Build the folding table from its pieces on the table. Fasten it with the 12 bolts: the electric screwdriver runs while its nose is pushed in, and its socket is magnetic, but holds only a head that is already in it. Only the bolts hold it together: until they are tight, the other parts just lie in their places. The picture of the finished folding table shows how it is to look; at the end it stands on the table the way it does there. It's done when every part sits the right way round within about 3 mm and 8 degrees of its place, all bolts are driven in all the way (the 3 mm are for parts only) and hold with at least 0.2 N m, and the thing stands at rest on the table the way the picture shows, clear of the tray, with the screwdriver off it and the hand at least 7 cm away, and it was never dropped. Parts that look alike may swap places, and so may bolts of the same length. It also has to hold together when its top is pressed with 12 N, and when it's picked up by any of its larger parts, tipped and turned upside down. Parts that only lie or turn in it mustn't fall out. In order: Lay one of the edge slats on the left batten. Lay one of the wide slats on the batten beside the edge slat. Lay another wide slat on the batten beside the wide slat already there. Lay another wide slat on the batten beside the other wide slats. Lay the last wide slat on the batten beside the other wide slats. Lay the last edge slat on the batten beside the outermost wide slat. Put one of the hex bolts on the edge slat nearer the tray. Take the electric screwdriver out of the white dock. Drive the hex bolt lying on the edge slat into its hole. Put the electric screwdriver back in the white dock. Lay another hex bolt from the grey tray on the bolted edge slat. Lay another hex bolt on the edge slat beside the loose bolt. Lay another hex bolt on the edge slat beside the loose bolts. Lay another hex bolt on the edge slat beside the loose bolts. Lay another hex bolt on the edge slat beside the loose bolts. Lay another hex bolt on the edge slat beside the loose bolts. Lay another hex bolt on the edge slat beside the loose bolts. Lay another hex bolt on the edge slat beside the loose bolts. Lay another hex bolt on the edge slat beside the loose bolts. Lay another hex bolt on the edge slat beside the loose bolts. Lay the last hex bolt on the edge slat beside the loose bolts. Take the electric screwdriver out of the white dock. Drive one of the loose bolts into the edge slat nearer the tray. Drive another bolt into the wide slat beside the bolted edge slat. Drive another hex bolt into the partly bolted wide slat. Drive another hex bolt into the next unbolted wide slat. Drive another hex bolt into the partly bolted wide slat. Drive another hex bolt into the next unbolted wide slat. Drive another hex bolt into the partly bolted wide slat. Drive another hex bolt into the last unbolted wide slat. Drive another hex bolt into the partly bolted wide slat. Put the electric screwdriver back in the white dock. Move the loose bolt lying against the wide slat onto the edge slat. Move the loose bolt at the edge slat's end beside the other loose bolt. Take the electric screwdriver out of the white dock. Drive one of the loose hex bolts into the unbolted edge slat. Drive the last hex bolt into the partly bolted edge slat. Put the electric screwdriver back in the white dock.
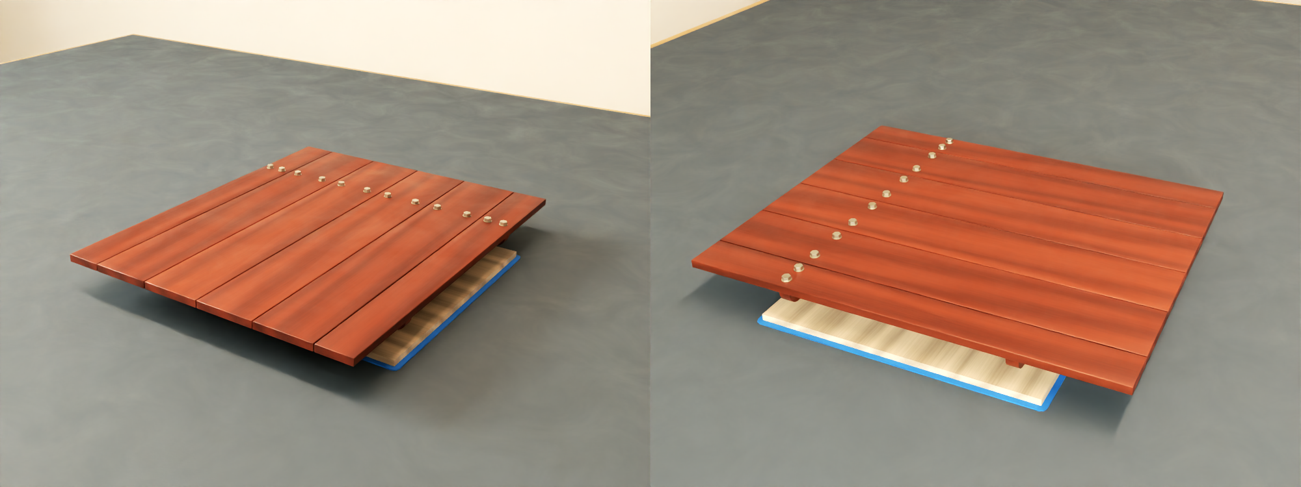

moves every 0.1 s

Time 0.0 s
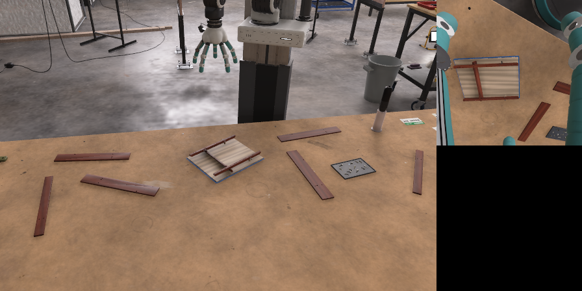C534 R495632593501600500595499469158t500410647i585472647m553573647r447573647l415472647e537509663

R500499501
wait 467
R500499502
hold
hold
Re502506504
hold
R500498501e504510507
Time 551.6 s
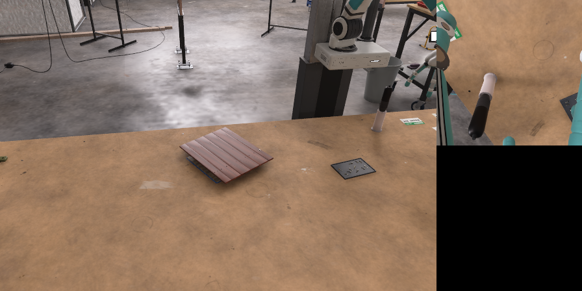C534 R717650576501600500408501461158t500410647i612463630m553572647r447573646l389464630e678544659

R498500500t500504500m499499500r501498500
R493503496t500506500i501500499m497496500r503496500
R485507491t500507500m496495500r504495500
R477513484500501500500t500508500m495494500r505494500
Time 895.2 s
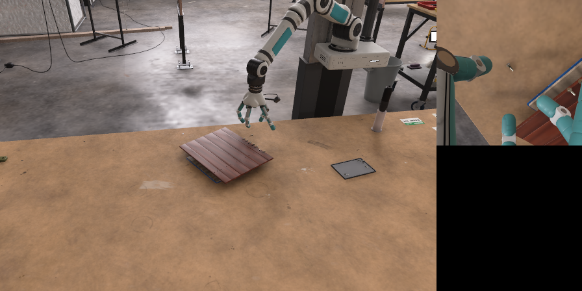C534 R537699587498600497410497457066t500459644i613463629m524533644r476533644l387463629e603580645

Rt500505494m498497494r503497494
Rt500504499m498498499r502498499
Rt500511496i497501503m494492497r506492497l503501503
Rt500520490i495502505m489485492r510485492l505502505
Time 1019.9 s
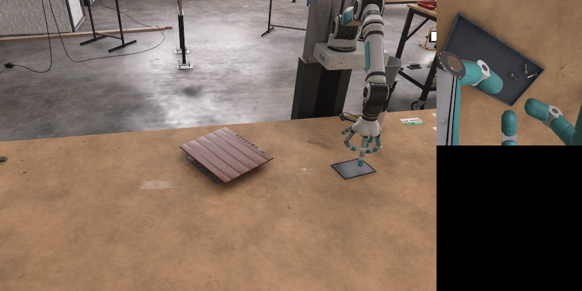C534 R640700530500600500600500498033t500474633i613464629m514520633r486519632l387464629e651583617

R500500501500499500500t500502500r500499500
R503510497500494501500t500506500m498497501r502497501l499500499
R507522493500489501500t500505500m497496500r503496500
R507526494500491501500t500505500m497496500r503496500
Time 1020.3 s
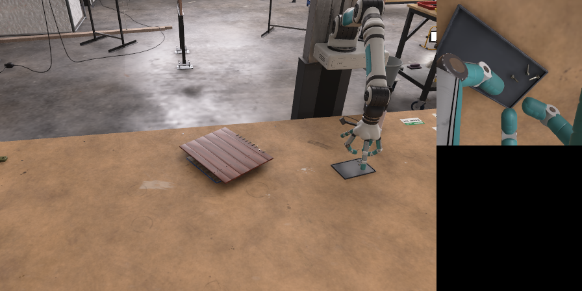C534 R641705529499600500600501506026t500478633i613464629m513517633r488517633l387464629e652587615

R503521497t500505500m497496500r503496500
R500512500499499500500t500501499m499499499r501499499
R500504501t500506496i498501502m496495496r504495497l503501503
Rt500510492i495501504m494491493r506492493l505501505
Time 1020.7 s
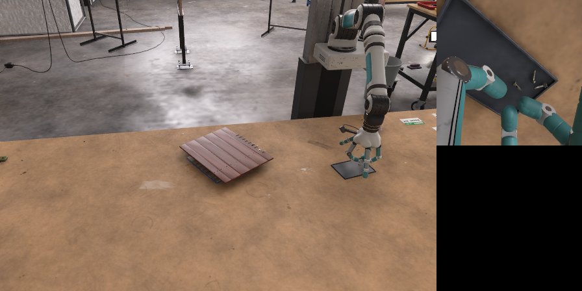C534 R642711528498600499600502510017t500482632i612464630m510513632r491513632l387464629e652591613

Rt500511492i494502505m493491493r506491493l506502505
Rt500506497i494502505m496495497r504495497l506502505
Rt500493507i505499496m502505505r498506505l496499496
hold
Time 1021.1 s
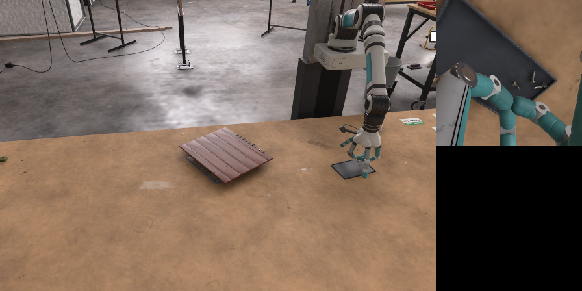C534 R642711528498600499600502510003t500490627i608465634m507507629r493507629l393465634e652591613

Ri505498495r497506504
hold
hold
hold
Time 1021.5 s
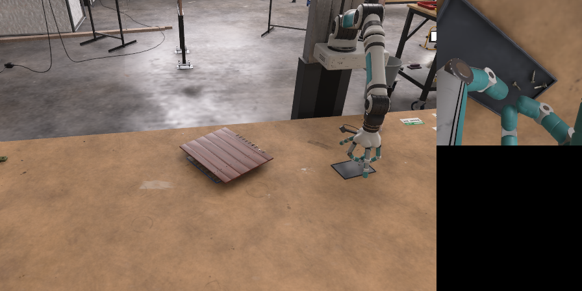C534 R642711528498600499600502510015t500484633i613463629m509512633r491513633l387464629e652591613

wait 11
R500504502
R500510504
R500513504
R500512503500500500500
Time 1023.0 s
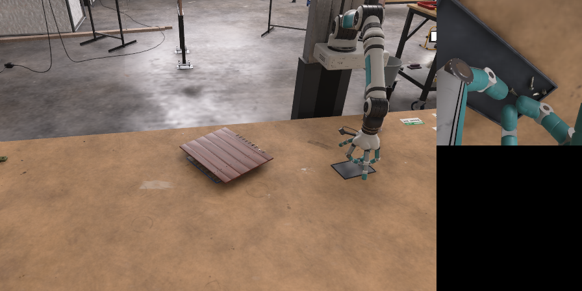C534 R642715529498600499600502510015t500484633i613463629m509512633r491513633l387464629e652593612

R500509502
R500508502
R500505501
hold
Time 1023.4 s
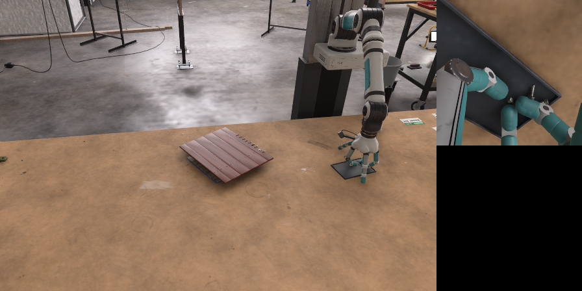C534 R642718529498600499600502510015t500484633i613463629m509512632r491513632l387464629e652595611

R499501501m501501500
hold
Rm501502501
Rt500501500m500500501r500500501
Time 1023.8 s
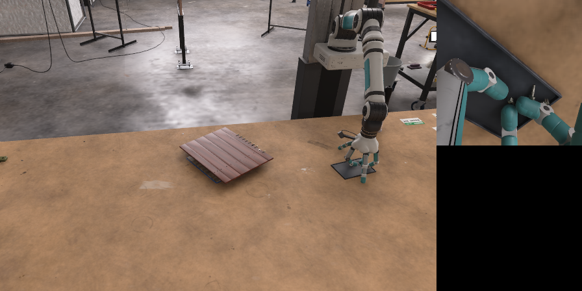C534 R642718529498600499600502510015t500484632i613463629m509512632r491513632l387464629e652595611

Rr500499500
Rt500503498i498501502m499499499r501498499l502500502
R500501501t500505497i495502504m498497498r502497498l505501504
Ri494502505m497497498r503497498l506502505
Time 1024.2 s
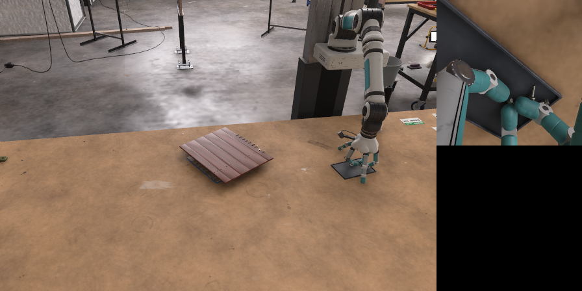C534 R642718529498600499600502510010t500487631i611464631m508511631r492511631l389464631e652595611

Ri494502505l506502505
Rt500500501i494502505m499499500r501499500l506502505
R500499502i494502504l506502505
Ri494502504l506502504
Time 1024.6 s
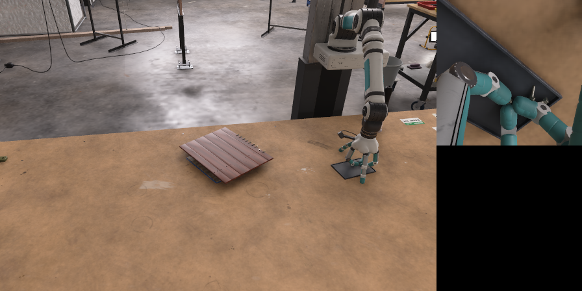C534 R642718529498600500600502510007t500489630i605466635m507509630r493509631l395466636e652595611

Rt500501500l506502504
Ri497501503
Ri497501502r501499500
Ri496501503m499499500
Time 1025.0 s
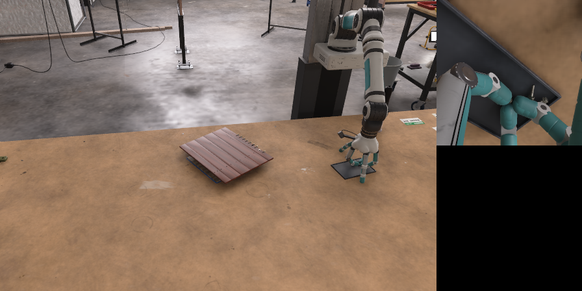C534 R642718529498600499600502510006t500490630i604466636m507509631r493509631l397467637e652595611

Ri495501503l503501502
Ri496501503r501499500
Rt500501500
hold
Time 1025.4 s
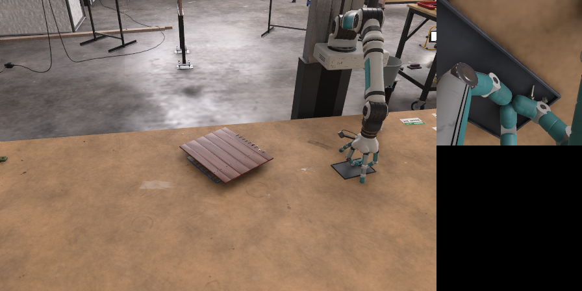C534 R642718529498600499600502510005t500490630i604466637m507508631r493508631l397467637e652595611

Rm498499499r502499499
hold
hold
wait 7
R500497501
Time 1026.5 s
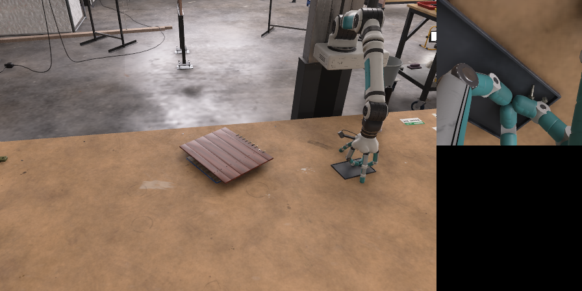C534 R642718529498600499600502510005t500491631i603466637m507508631r493508631l398467637e652595611

R500493501
R499489501
R499485501
R499483501
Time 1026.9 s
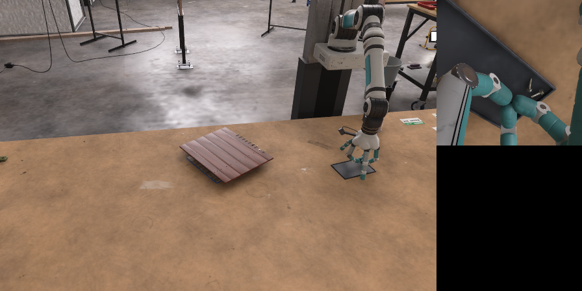C534 R642713529498600499600502510005t500491631i600467639m507508631r493508631l400467639e652592612

R500484501
R500491501
hold
R499499501
hold
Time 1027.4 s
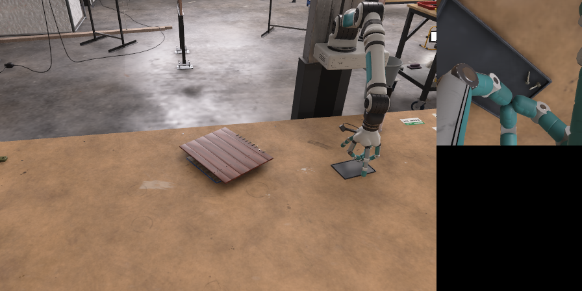C534 R642710529498600499600502510005t500491631i600467639m507508631r493508631l400467639e652589613

hold
hold
R500498500
R500491500
R499482501
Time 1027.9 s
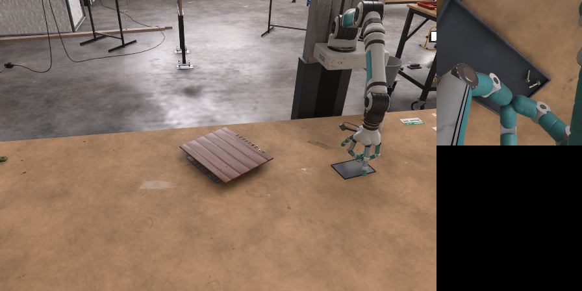C534 R642708529498600499600502510005t500491631i600467639m507508631r493508631l400467639e652589614

R490476505500506500500
R478476510500513500500
R465484515499521500500
R457493519498526501500
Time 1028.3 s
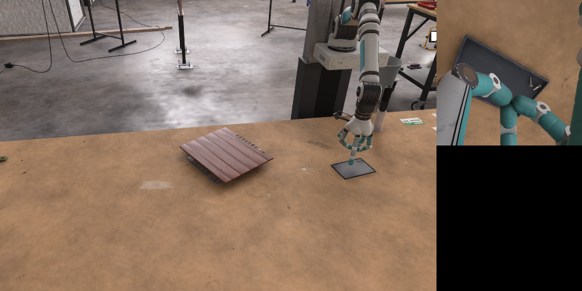C534 R631700534498600499599502487005t500491631i600467639m507508631r493508631l400467639e648581618

R452499521499528501500
R452500520499528500500
R453499519498528500500
R454498519498529501500
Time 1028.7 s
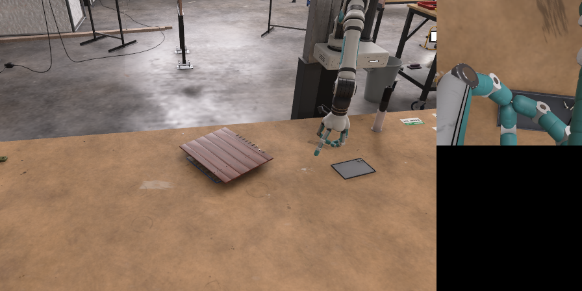C534 R611700542497600497585501447005t500491631i600467639m507508631r493508631l400467639e639578622

R453498519498529501500
R453498520498528500500
R454499520498528500500
R455500520498528500500
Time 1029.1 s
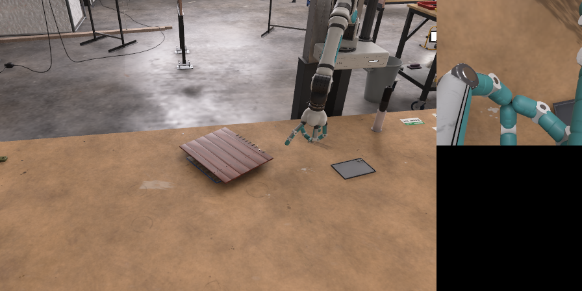C534 R591700550496600496556499417004t500491631i600467639m507508631r493508631l400467639e630577626

R454500519498528500500
R453499519497528501500
R452499519497528501500
R452499520497529500500
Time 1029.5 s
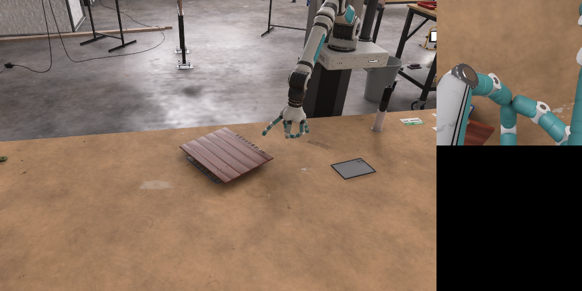C534 R571700557494600495517496402004t500491631i600467639m507508631r493508631l400467639e620578630

R452498520497529499500
R453498521498528499500
R453498522498528500500
R453499522497528500500
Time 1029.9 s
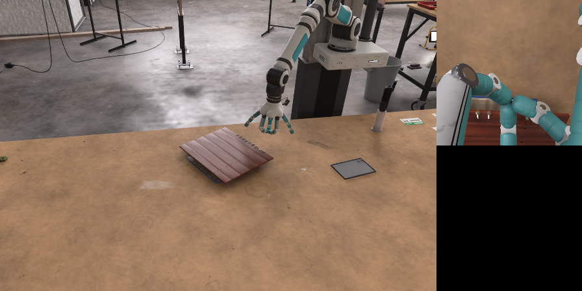C534 R550700566493600494475492404004t500491631i600467639m507508631r493508631l400467639e611581634

R453499522497528500500
R452498521497528500500
R452499520496528500500
R453500520495528500500
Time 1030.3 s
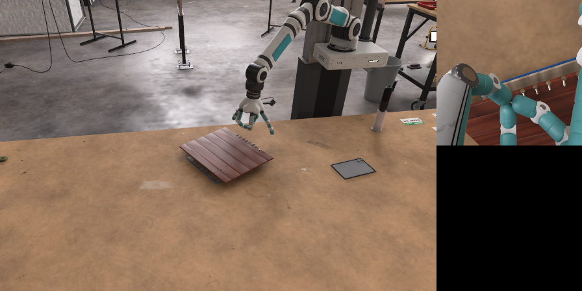C534 R529700574491599492438488423004t500491631i600467639m507508631r493508631l400467639e601587639

R461504518492523504500
R472509514490517509500
R486512508489509512500
R497512503489503513500t500501500
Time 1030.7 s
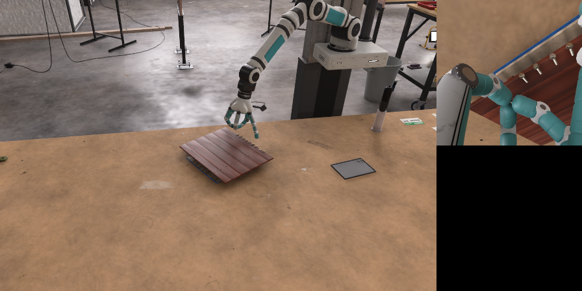C534 R518705578477596481425470441004t500491631i600467639m507508631r493508631l400467639e597588643

R502510501491500511500
R502506501494500508500
R501503501497500504500m498498499
Rr502499500
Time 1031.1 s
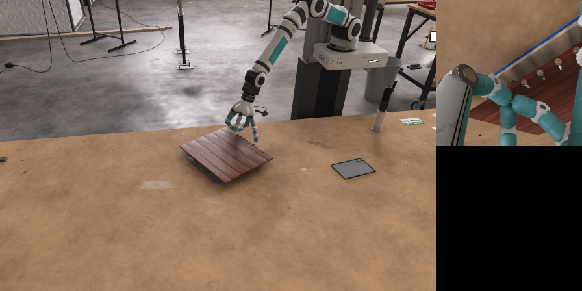C534 R518707578468591474428459444004t500491631i600467639m507508631r493508631l400467639e599585644

Rt500501499
Rr502499499
hold
hold
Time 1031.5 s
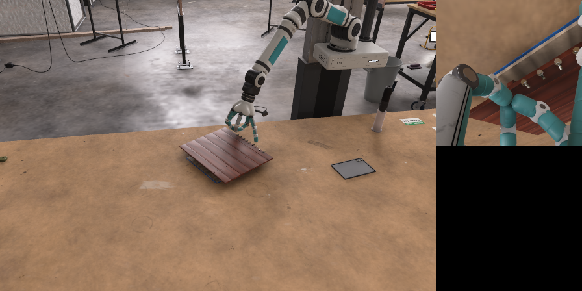C534 R518707578468591474428459444003t500491630i600467639m507507632r493507632l400467639e599585644

R501499501
R501500501t500501500m497499498
R501503500
R501506499
R501507499
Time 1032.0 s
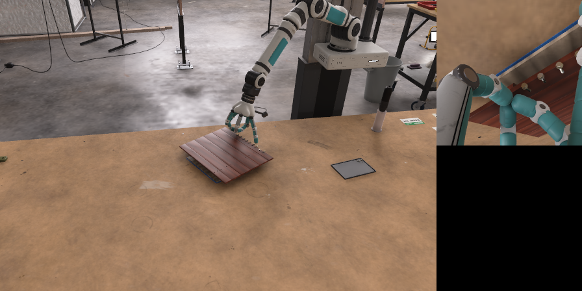C534 R518709578468591474428459444003t500492631i600467639m507508632r493507632l400467639e598586644

R500505500r503499499
R499502499
R498500499
R497500498
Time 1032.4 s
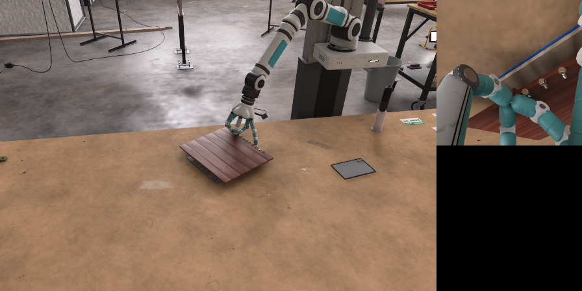C534 R518710577468591474428459444002t500492631i600467639m507507631r493506631l400467639e598587643

R497500498r502501500
Rt500501499m496501500r502502501
hold
hold
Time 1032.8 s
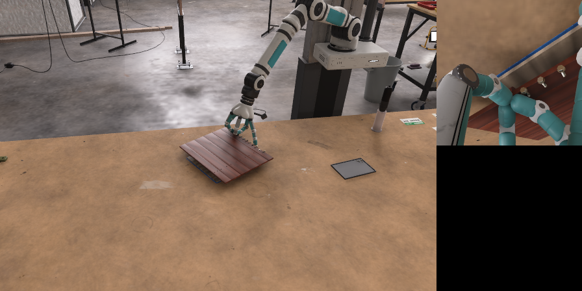C534 R517710577468591474428459444001t500491631i600467639m507506630r493505630l400467639e598588643

hold
hold
Ri499501501r503503501l501500501
Ri497501502l503501502
Ri499500501m498501501r501501501l501500501
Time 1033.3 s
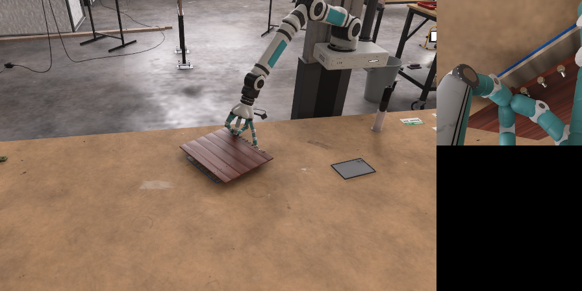C534 R517710577468591474428459444001t500491630i599468640m507506630r493505630l402468640e597588643

Rt500500501i501499499m500499500r500499500l499500499
R498501499t500499500m500501500r500501500
R498501499t500499500i501500499m501501500r499501500
Rm500501501r500501501
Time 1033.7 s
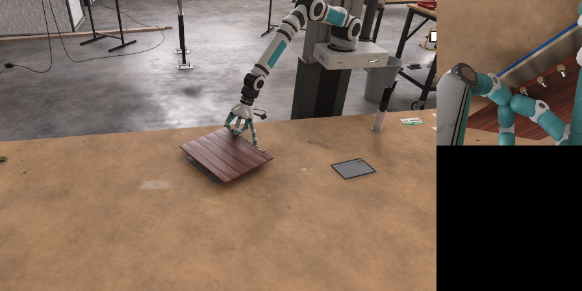C534 R517711577468591474428459444002t500490630i600467639m507505629r493504629l400468639e597588643

Rm500502501r499502501
R500500500t500496500m503506502r497505502
Rt500493501i505498497m504510503r496510503l495498497
R500498500t500492502i509497494m505511504r495512504l492497494
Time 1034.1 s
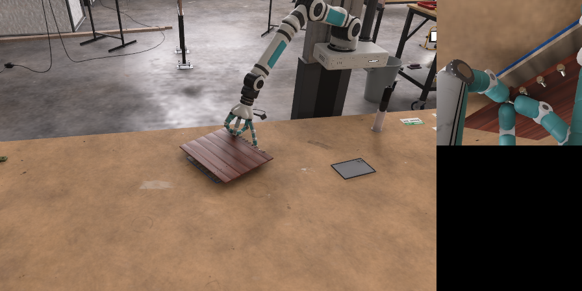C534 R516711576468591474428459444013t500484631i603466637m510511631r491510630l397467637e597589643

R501494501500499500500t500496502i509497493m503508503r496511504l491497493
R501490502t500499501i507498494m501504502r498506502l493498494
R499487502m499500500r501499500l495498496
R497486501i504499496m499498500l497499497
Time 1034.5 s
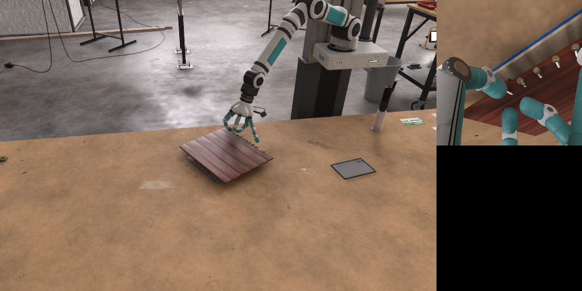C534 R516707577468591474429459443022t500482633i610464632m511516633r489516633l388464630e598587644

R495485501
R496489502i503499497m499499500l499500499
R499494502i503499498
hold
